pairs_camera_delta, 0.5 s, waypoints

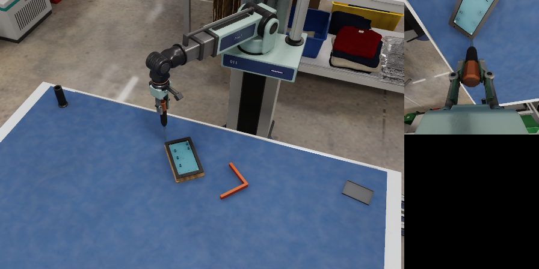R -159 -108 1613, -1 65 76, -59 61 -53, 27. Base. Camera 1390, 1 -66 -75

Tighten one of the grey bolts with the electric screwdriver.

position x=+19 y=+18 z=+6 rotation rx=-0.5 ry=+0.4 rz=-0.4 grip=-27
